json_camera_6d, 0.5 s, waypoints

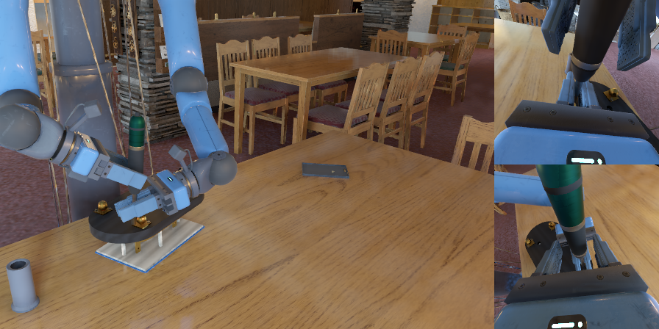R -221 17 872, 73 36 58, 47 37 -80, 60. L -245 92 889, -83 38 -40, -54 -38 75, 14. Base. Camera 573, 3 -92 -38
{"right": {"position": [-0.221, 0.017, 0.872], "rotation": [0.504, -0.858, -0.100, 0.466, 0.367, -0.805], "gripper": 0.060}, "left": {"position": [-0.245, 0.092, 0.889], "rotation": [-0.130, -0.844, -0.520, -0.538, -0.381, 0.752], "gripper": 0.014}, "base": [0.000, 0.000, 0.000]}

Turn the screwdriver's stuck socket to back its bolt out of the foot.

{"right": {"position": [-0.221, 0.017, 0.872], "rotation": [0.504, -0.858, -0.100, 0.466, 0.367, -0.805], "gripper": 0.060}, "left": {"position": [-0.242, 0.093, 0.888], "rotation": [-0.100, -0.832, -0.546, -0.665, -0.353, 0.659], "gripper": 0.000}, "base": [0.000, 0.000, 0.000]}
